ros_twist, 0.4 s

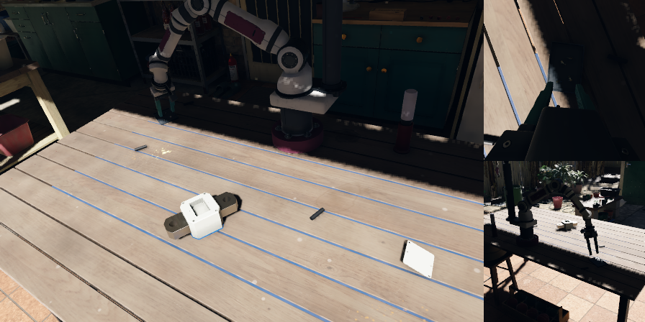R 67 -539 47, -19 -37 -91, -90 44 1, 41. Camera 872 454 650, -63 -51 -59, -54 83 -14

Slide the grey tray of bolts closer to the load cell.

twist: {linear: {x: -0.006, y: -0.014, z: -0.062}, angular: {x: -0.01, y: -0.01, z: -0.02}}
gripper: {position: 0.041}
